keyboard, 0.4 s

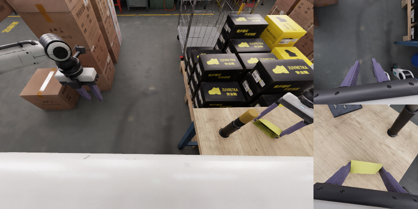R 533 565 215, -36 90 -26, -59 0 81, 96. L -294 479 326, 0 100 0, 100 0 0, 44. Base. Camera 588, 0 86 52, 100 0 0

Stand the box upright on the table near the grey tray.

R> d1 r31 s24 k5 e6 l8 x5
